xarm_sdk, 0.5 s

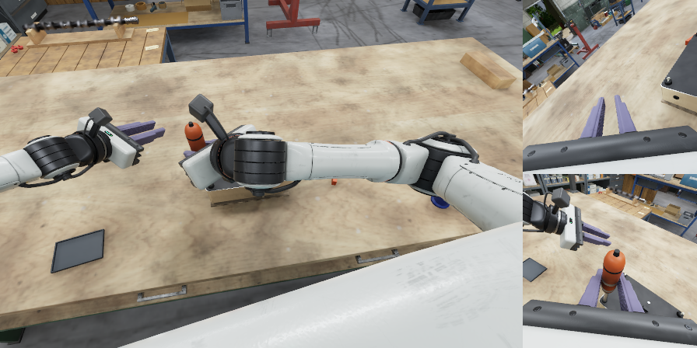R 497 19 970, 71 34 -62, 43 -90 0, 32. L 669 127 906, 70 -50 -51, -70 -64 -32, 22. Base. Head -16 55. Camera 139 -20 1355, 56 -16 -81, -28 -96 0
right.set_servo_cartesian([497.0, 18.8, 970.3, 179.6, -52.0, 25.8])
right.set_gripper_position(210)
left.set_servo_cartesian([669.3, 126.7, 905.5, -147.9, -52.8, -74.0])
left.set_gripper_position(147)
base.move(0.0, 0.0, 0.0)
head.move(-16.1, 54.6)

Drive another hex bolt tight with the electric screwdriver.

right.set_servo_cartesian([497.0, 18.9, 964.7, 179.8, -51.6, 25.6])
right.set_gripper_position(0)
left.set_servo_cartesian([670.0, 126.8, 905.3, -148.0, -52.8, -73.9])
head.move(-16.0, 54.6)
